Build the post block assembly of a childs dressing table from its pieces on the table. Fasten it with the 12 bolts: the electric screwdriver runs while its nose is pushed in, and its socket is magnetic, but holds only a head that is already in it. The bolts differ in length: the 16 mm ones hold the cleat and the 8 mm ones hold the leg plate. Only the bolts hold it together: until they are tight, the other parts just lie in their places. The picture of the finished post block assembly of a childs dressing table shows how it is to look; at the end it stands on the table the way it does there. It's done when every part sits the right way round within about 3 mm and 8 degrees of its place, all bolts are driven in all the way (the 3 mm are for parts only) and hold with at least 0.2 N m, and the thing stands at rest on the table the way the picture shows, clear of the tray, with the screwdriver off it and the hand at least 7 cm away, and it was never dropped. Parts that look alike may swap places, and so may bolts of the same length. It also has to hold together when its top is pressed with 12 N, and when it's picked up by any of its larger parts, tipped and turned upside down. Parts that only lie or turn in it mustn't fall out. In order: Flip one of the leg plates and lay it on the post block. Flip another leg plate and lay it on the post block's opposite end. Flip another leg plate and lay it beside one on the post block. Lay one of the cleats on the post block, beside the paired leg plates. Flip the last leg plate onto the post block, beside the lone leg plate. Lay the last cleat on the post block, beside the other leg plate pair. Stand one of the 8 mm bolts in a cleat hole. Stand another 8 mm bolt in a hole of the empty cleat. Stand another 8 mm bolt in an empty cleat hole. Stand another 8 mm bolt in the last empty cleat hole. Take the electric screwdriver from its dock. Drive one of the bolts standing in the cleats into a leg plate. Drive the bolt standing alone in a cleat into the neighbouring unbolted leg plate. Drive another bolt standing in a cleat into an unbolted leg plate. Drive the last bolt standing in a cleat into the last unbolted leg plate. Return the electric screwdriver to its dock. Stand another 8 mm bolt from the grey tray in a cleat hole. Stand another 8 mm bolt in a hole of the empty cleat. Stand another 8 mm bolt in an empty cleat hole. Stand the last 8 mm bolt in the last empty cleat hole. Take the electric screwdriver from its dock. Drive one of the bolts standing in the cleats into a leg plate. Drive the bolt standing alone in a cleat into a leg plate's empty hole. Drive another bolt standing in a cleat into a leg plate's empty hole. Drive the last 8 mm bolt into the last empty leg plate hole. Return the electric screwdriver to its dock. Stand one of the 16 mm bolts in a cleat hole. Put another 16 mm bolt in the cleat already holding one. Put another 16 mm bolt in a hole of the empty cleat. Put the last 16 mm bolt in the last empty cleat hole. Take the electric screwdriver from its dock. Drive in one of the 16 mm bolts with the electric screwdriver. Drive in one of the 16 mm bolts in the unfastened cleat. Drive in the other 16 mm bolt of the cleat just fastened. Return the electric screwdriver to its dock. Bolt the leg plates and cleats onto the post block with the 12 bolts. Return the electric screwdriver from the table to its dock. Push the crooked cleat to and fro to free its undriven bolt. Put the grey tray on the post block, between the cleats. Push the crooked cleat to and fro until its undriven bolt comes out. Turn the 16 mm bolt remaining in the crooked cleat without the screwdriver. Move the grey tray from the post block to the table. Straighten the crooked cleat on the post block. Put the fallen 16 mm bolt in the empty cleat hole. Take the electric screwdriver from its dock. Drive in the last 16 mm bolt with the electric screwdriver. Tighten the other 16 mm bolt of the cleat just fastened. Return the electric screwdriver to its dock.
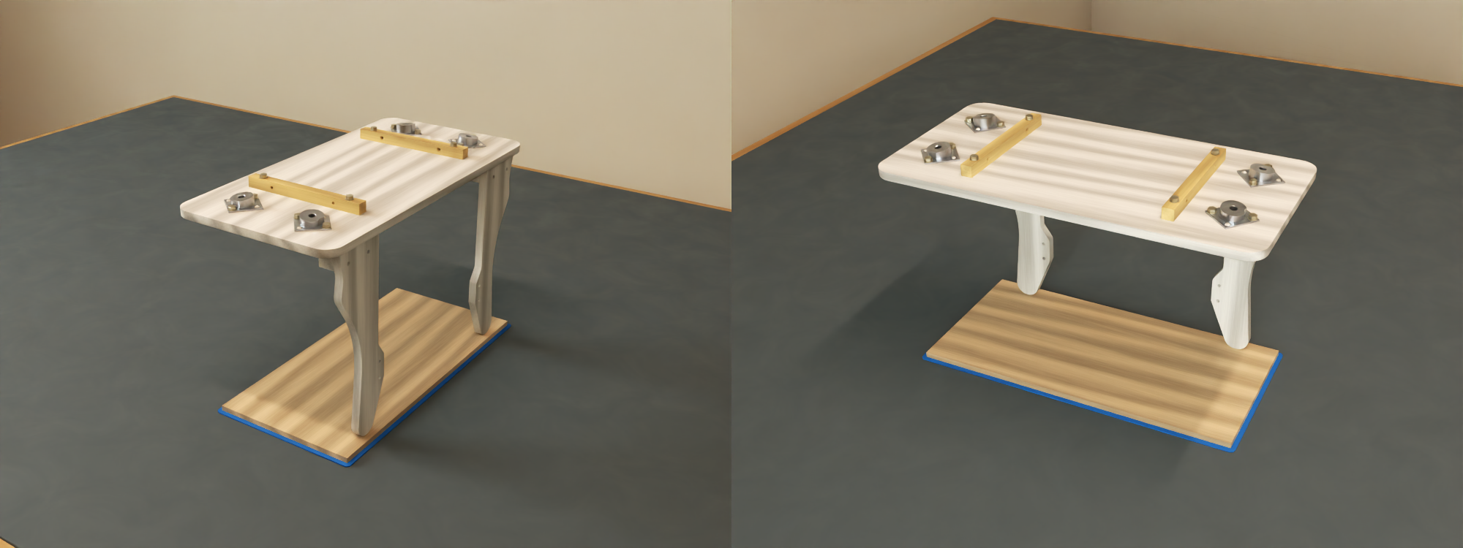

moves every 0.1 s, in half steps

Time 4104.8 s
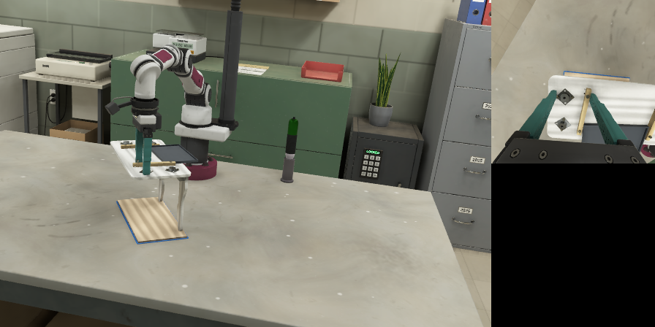C519 R443618574499600501459499591065

hold
hold
hold
R502502499500496500514
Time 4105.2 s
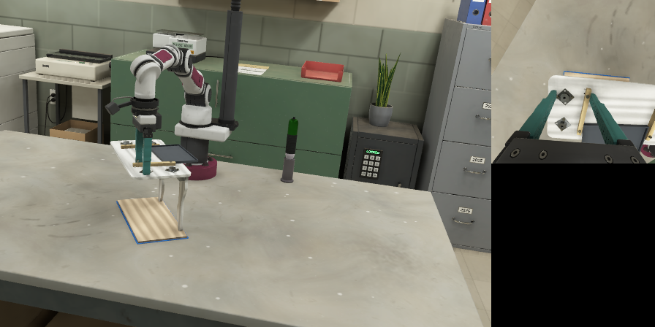C519 R443618574499600501459499591065

R502502499500496500511
hold
hold
hold
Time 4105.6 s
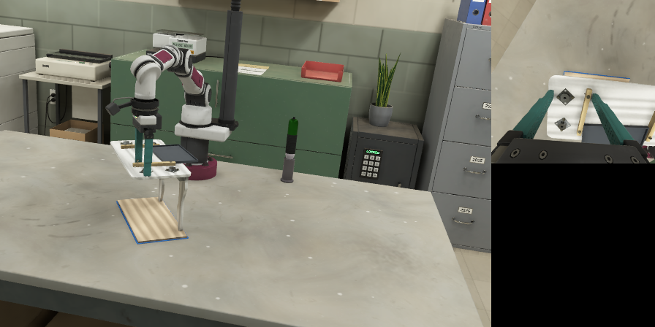C519 R444618574499600501457499590076

R500492500
R500484500
R500478500
R502476499500502500500
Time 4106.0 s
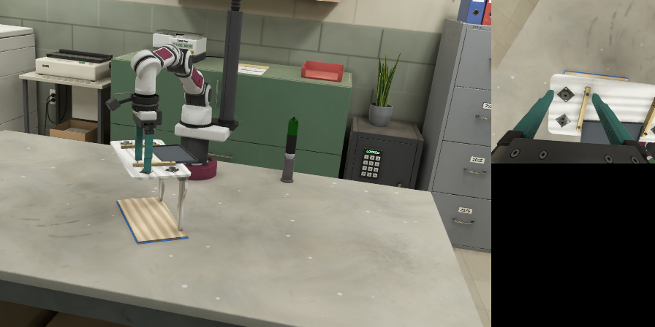C519 R444615574499600501457499590076

R502482499500532500500
R500492500500576500484
R500498500500604500500
R500500500500612500500
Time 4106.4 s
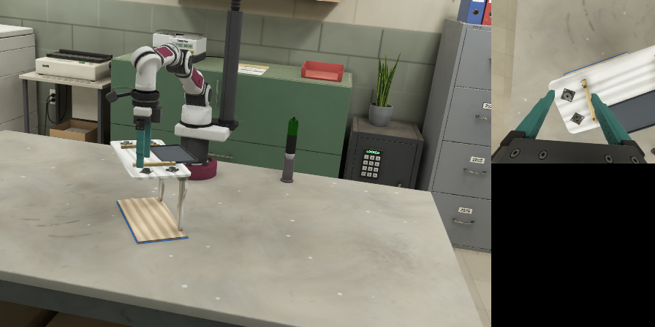C519 R444613574500600501512499599065

R500500500500612500500
R500500500500610500500
R508500521500586500500
R521500552502550499500
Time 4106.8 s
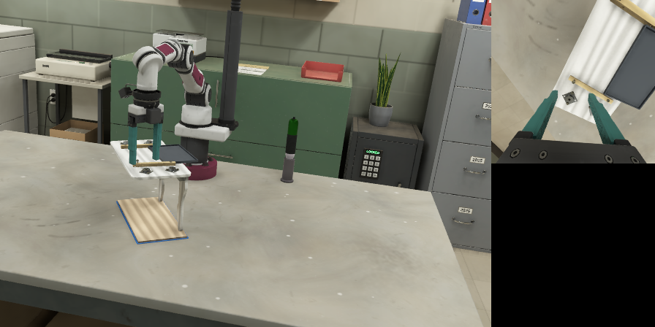C519 R444613576500600500569500572060

R529498573502526499500
R534496582500520500500
R536498585501520502500
R536498585503522500500
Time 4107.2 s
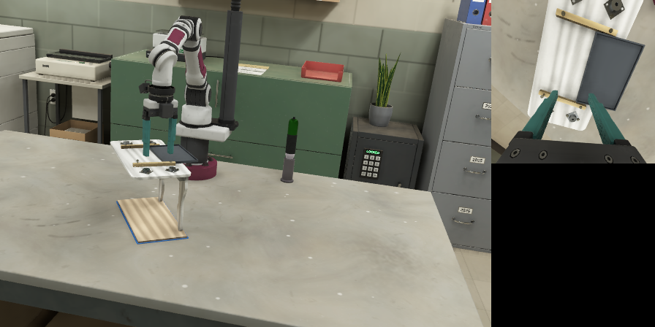C519 R451613592499600499581501559060

R534498587503522498500
R536498588503522498500
R527498570503516500500
R515498536
